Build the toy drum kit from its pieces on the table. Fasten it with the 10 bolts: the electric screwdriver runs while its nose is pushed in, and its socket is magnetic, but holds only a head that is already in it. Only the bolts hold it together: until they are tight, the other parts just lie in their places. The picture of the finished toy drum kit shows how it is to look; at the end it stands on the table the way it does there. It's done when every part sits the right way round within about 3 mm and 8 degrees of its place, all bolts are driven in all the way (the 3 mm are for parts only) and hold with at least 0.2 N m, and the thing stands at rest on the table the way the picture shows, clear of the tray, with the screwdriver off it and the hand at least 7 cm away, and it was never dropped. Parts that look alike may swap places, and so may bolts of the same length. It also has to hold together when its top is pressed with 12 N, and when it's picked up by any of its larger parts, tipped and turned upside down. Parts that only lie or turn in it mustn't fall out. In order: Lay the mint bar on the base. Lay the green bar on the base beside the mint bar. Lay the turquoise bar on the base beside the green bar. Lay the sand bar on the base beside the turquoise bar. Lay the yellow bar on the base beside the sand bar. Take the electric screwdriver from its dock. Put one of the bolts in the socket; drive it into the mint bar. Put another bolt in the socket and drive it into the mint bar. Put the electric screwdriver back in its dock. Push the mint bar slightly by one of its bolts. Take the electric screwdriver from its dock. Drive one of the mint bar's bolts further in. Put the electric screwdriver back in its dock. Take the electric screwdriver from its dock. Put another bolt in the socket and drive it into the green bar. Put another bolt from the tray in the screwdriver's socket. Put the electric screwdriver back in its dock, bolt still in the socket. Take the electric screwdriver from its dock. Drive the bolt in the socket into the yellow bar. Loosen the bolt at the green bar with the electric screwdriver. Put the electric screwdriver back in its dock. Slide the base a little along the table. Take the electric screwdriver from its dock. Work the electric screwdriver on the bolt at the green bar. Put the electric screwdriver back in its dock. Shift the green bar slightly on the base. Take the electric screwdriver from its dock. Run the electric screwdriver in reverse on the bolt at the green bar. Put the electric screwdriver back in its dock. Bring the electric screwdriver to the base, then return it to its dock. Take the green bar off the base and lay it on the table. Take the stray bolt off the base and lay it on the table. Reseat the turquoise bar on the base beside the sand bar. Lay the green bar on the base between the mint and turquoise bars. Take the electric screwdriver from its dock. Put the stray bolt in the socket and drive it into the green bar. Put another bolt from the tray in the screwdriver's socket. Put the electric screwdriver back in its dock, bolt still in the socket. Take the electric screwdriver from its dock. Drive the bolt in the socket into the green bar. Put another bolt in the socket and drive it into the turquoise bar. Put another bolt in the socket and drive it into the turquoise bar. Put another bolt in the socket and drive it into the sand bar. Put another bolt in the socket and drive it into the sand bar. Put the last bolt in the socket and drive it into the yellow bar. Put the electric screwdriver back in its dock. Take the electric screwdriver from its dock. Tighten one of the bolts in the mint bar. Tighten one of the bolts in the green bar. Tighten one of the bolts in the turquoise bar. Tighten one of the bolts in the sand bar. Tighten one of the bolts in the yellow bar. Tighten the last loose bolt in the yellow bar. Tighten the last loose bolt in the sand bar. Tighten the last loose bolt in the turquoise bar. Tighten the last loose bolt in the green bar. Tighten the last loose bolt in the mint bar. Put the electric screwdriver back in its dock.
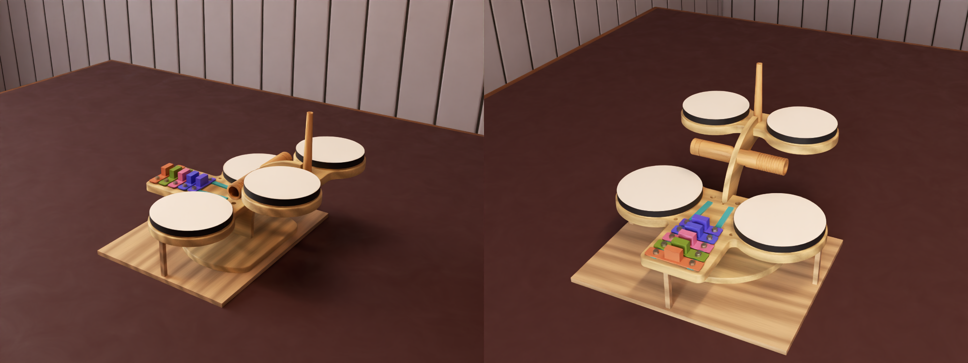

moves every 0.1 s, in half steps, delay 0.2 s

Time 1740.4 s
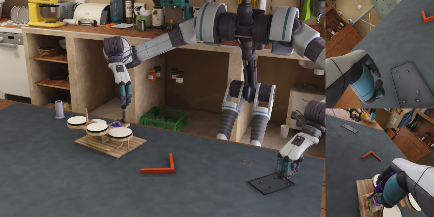C521 R455648657499600505528505404025t521536653i533581654m509582653e451631783 L609678541500600500578500563000t524456634i527428636m509446593e719626626

R500500500499466498500
R500500500500466500500
R500500500500466500500
R500500500501468497500
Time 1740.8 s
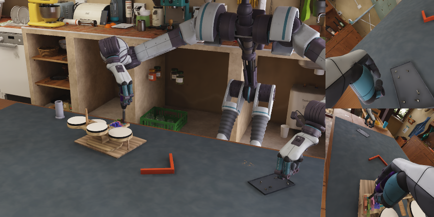C521 R455648657498600504550505413025t522536653i533581654m509582653e451631779 L609678541500600500578500562000t524456634i527428636m509446593e719626626

R500500500501468497500
R501500502500466500500
R500500500500472500500
hold
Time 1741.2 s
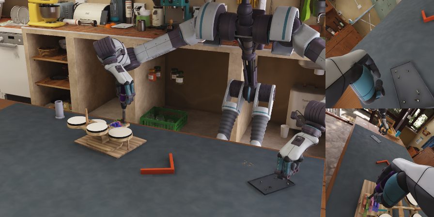C521 R455648658497600504571505430025t522536653i533581654m509582653e450632774 L609678541500600500578500563000t524456634i527428636m509446593e719626626

R500500500501496497500
hold
hold
R502500499500500500500
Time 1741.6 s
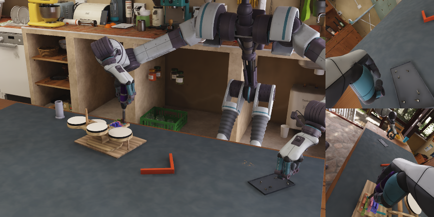C521 R455648658497600504576505435025t522536653i532581654m509582653e450632772 L609678541500600500578500562000t524456634i527428636m509446593e719626626

hold
hold
Re498494504
hold
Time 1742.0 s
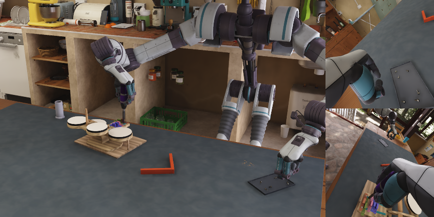C521 R455648658496600504576505435025t522536653i533581654m509582653e450632771 L609678541500600500578500562000t524456634i527428636m509446593e719626626

hold
hold
hold
hold
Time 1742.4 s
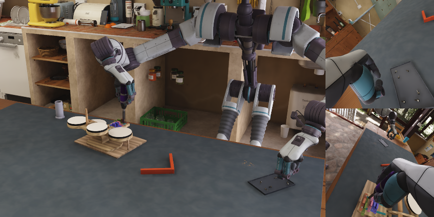C521 R455648658496600504576505435025t522536653i533581654m509582653e450631772 L609678541500600500578500563000t524456634i527428636m509446593e719626626

hold
hold
hold
hold
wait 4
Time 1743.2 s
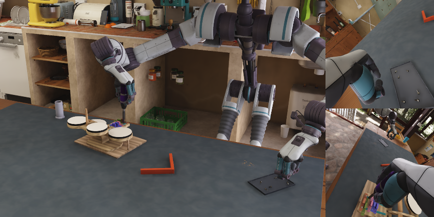C521 R455648658496600504576505435025t522536653i533581654m509582653e450631772 L609678541500600500578500562000t524456634i527428636m509446593e719626626

hold
hold
hold
hold
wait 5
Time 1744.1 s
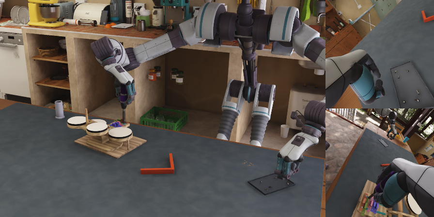C521 R455648658496600504576505435025t522536653i533581654m509582653e450631772 L609678541500600500578500562000t524456634i527428636m509446593e719626626

hold
hold
hold
hold
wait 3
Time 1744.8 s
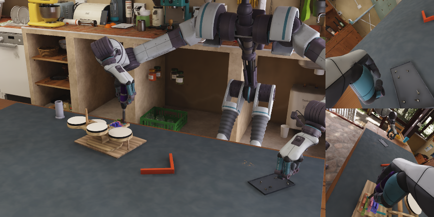C521 R455648658496600504576505435025t522536653i533581654m509582653e450631772 L609678541500600500578500562000t524456634i527428636m509446593e719626626

hold
hold
hold
hold
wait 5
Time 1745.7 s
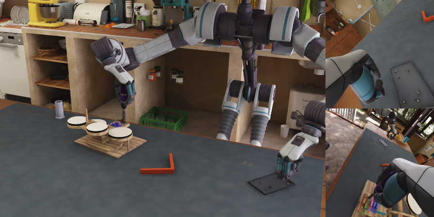C521 R455648658496600504576505435025t522536653i533581654m509582653e450631772 L609678541500600500578500562000t524456634i527428636m509446593e719626626

Rt502527490
hold
hold
Ri499490497
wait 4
Rm499486494
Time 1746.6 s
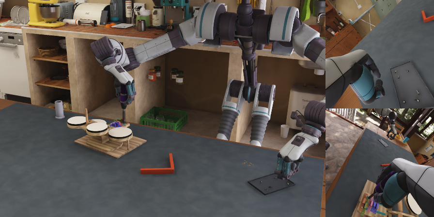C521 R455648658496600504576505435025t522536652i533581654m509582653e450631772 L609678541500600500578500562000t524456634i527428636m509446593e719626626

hold
hold
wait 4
R496500500500500496500
R491498501499500494500
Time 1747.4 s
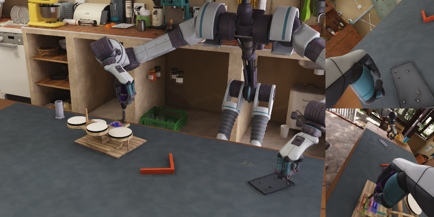C521 R455648658496600504576505435025t522536652i533581654m509582653e450631772 L609678541500600500578500562000t524456634i527428636m509446593e719626626

R488498500500500493500
R487500498499500491500
R487500498499500491500t502527491
R490500499500500493500
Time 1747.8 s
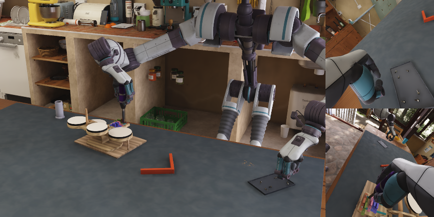C521 R453648658502600504576501435025t522536652i533581654m509582653e450632771 L609678541500600500578500563000t524456634i527428636m509446593e719626626

R489500497500500493500i498489497
R489500497499500494500
R487500498499500494500
R490500499499500494500
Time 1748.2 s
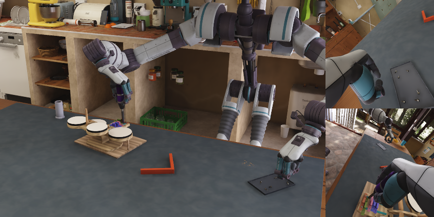C521 R451649657508600504576497435025t522536652i533581654m509582653e450633770 L609678541500600500578500563000t524456634i527428636m509446593e719626626

R490502499500500493500
R490502499500500493500
R490502499499500494500
R491502501499502494500
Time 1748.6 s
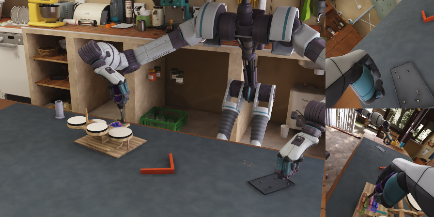C521 R449649657513599504576492435025t523536652i533581654m509582653e450634768 L609678541500600500578500563000t524456634i527428636m509446593e719626626

R491502501500502493500
R491502501500500493500
hold
hold
